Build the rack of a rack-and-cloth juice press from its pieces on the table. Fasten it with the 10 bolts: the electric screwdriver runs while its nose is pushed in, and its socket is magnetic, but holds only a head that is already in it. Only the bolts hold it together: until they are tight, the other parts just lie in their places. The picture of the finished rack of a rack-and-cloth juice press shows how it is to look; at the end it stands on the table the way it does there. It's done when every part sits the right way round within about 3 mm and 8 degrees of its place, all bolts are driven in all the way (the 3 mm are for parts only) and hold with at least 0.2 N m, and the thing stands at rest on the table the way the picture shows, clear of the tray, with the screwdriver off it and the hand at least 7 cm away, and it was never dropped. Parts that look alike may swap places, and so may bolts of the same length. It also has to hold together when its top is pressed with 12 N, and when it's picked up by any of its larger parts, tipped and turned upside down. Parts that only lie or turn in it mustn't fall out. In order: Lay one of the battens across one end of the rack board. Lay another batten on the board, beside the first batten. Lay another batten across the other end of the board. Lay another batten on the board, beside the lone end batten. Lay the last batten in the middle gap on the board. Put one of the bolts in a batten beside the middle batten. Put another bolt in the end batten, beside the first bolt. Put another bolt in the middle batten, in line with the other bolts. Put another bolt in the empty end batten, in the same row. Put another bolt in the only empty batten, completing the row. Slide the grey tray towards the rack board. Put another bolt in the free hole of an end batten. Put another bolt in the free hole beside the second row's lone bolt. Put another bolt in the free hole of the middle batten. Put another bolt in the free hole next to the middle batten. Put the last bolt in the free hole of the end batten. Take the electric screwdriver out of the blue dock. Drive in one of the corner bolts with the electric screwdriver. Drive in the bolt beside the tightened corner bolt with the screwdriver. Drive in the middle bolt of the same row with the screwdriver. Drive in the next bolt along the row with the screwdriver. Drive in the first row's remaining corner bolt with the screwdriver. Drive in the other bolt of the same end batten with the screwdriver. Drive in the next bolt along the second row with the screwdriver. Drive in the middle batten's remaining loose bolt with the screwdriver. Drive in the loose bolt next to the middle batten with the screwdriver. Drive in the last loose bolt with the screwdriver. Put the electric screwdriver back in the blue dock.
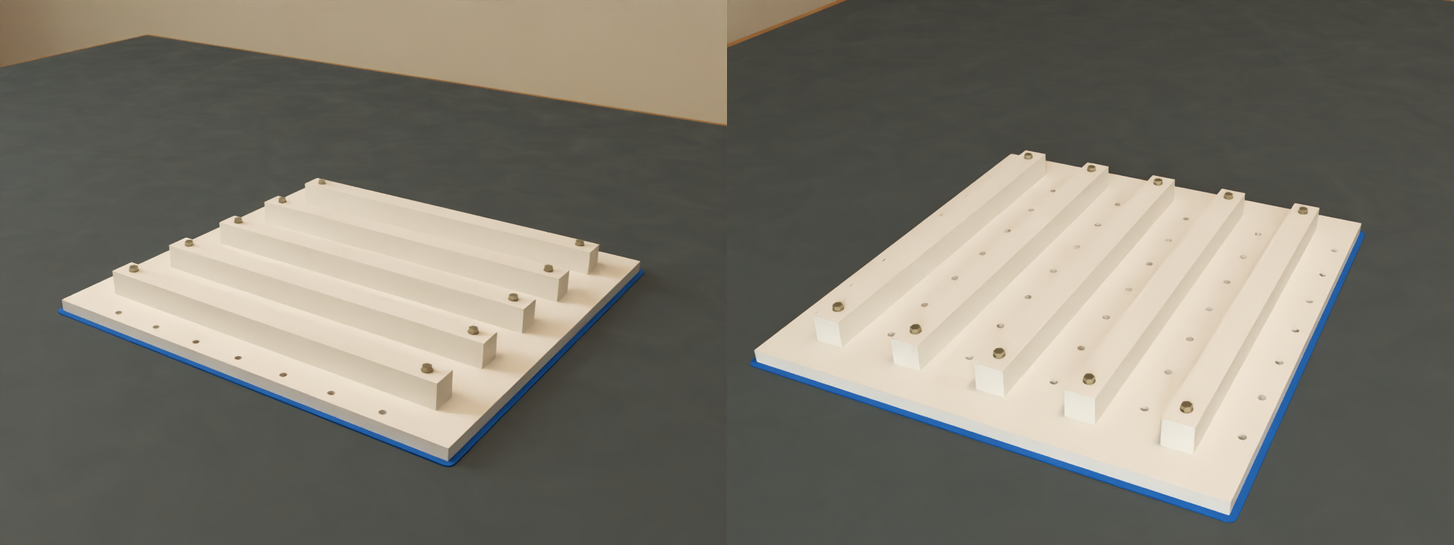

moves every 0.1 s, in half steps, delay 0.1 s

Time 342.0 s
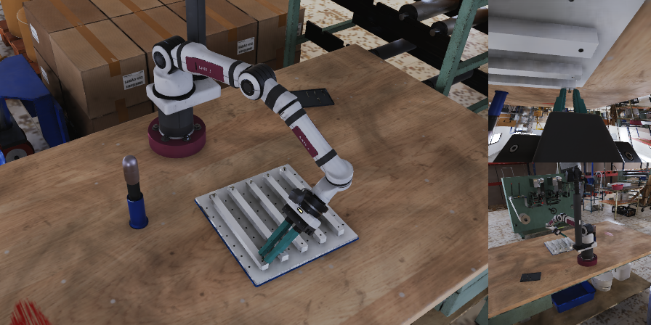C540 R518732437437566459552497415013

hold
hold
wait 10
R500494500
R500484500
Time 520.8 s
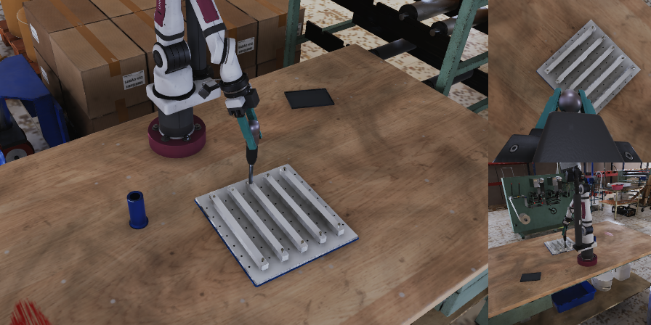C540 R514699501533594489467501406034

hold
hold
hold
hold
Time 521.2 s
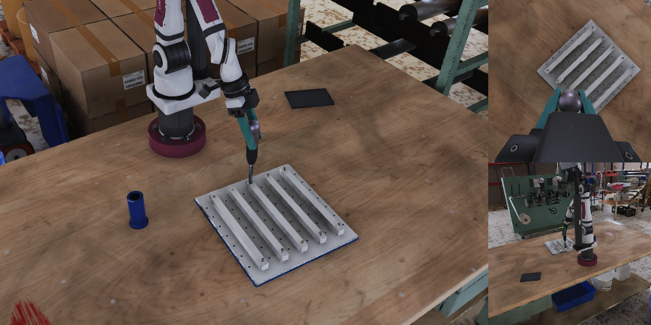C540 R514699501533594489467501406034

hold
hold
hold
hold
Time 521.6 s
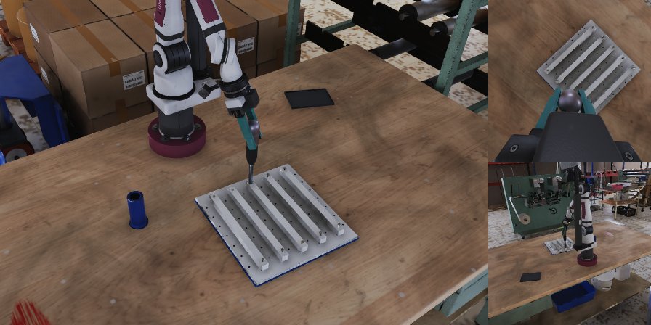C540 R514699501533594489467501406034

hold
hold
hold
hold
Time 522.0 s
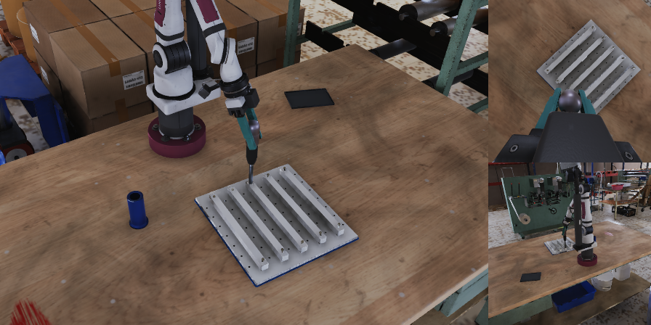C540 R514699501533594489467501406034

hold
hold
hold
hold
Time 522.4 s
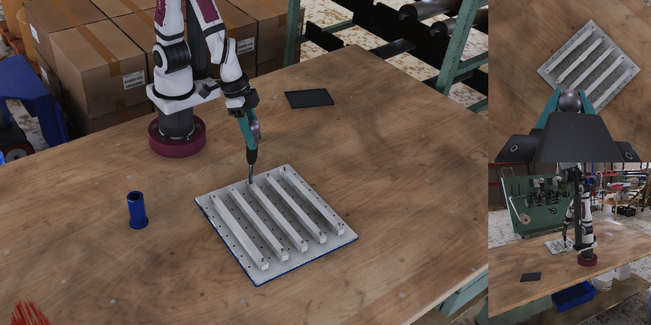C540 R514699501533594489467501406034

hold
hold
hold
hold
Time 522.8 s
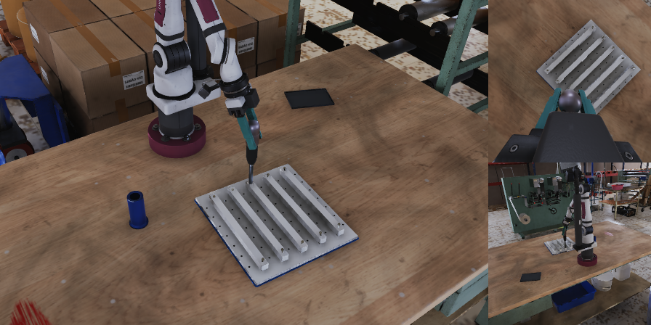C540 R514699501533594489467501406034

hold
hold
hold
hold
hold
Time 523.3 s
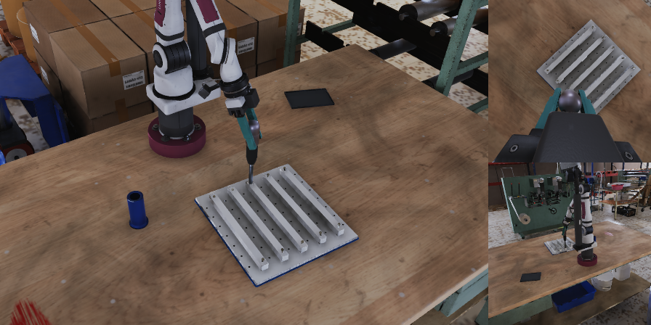C540 R514699501533594489467501406034

hold
hold
hold
hold
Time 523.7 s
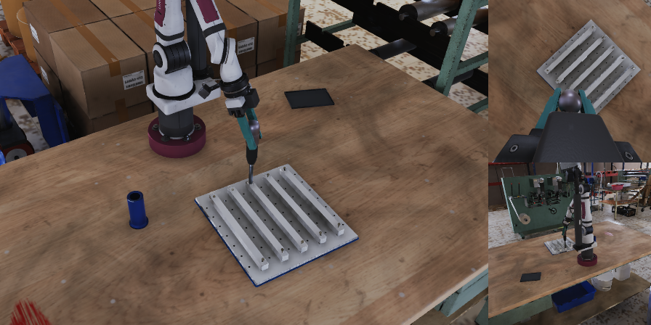C540 R514699501533594489467501406034

hold
hold
hold
hold
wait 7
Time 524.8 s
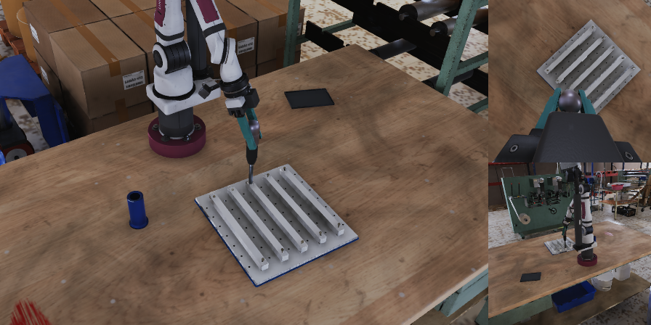C540 R514699501533594489467501406034

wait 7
R500506500
R500504500
R500496500
R500486500
R504476503
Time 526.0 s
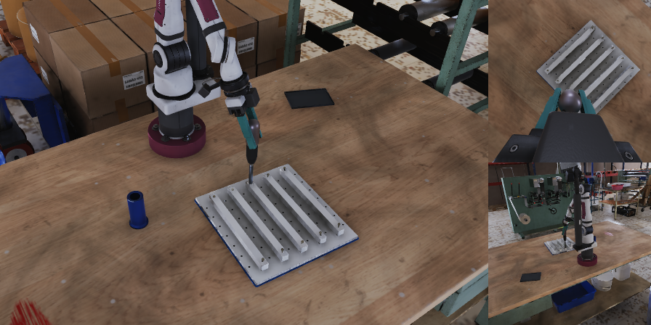C540 R514698501533594489467501406034

R515462508
R528458515
R544472524
R551490530
